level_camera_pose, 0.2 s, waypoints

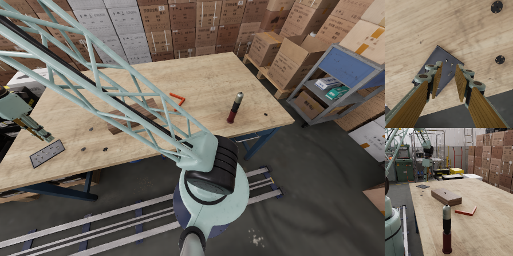R -760 568 339, -2 99 -15, 97 -2 -26, 30. Base. Camera 668, 0 82 57, 100 0 0
R310642335498599485597498474030 B500500500

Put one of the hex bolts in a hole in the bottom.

R303643331490598486584500445030
